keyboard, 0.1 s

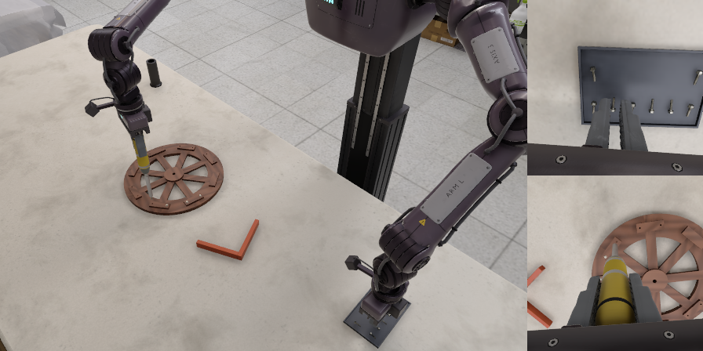R -333 758 871, 0 100 -8, -52 7 85, 29. L 250 943 485, 0 100 0, 71 0 70, 9. Base. Camera 1739, -1 70 71, 100 1 0

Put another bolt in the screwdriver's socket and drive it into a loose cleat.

R> x29
